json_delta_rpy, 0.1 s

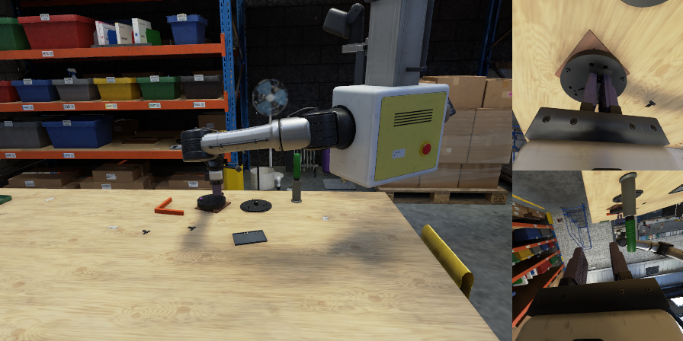R 433 -170 166, 38 82 -43, -91 42 0, 38. L 546 375 70, -1 0 -100, -94 33 1, 8. Base. Camera -702 802 583, 85 -42 -31, -45 -89 -3

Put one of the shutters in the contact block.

{"left": {"position": {"x": -0.2, "y": 0.0, "z": -1.6}, "grip": 0.08}}
